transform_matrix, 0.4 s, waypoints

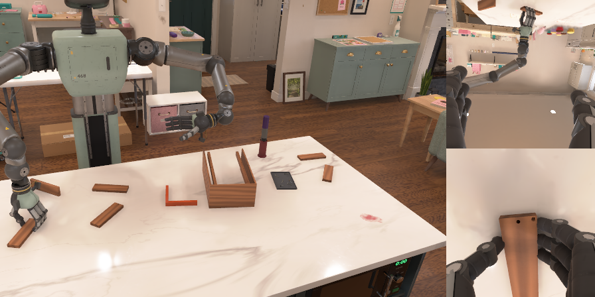R 566 -320 777, 1 1 -100, 46 89 2, 39, tips 0 -29 144, 23 27 146, 0 28 146, -23 28 146. L 483 269 1045, 10 -99 -13, 99 10 0, 126, tips 0 76 145, 23 -74 147, 0 -74 147, -23 -74 147. Base. Camera 1889 -147 1729, -81 37 -46, 39 92 5
right matrix: -0.885 0.465 0.011 0.566 0.465 0.885 0.014 -0.320 -0.003 0.018 -1.000 0.777; gripper: 0.039; thumb: 0.000 -0.029 0.144; index: 0.023 0.027 0.146; middle: 0.000 0.028 0.146; ring: -0.023 0.028 0.146
left matrix: -0.013 0.995 0.100 0.483 0.127 0.101 -0.987 0.269 -0.992 0.000 -0.128 1.045; gripper: 0.126; thumb: 0.000 0.076 0.145; index: 0.023 -0.074 0.147; middle: 0.000 -0.074 0.147; ring: -0.023 -0.074 0.147
base: 0.000 0.000 0.000

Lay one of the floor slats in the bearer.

right matrix: -0.886 0.464 0.011 0.565 0.464 0.885 0.015 -0.320 -0.003 0.019 -1.000 0.777; gripper: 0.024; thumb: 0.000 -0.019 0.142; index: 0.023 0.022 0.145; middle: 0.000 0.022 0.145; ring: -0.023 0.022 0.145
left matrix: -0.007 1.000 0.006 0.476 0.003 0.006 -1.000 0.235 -1.000 -0.007 -0.003 1.049
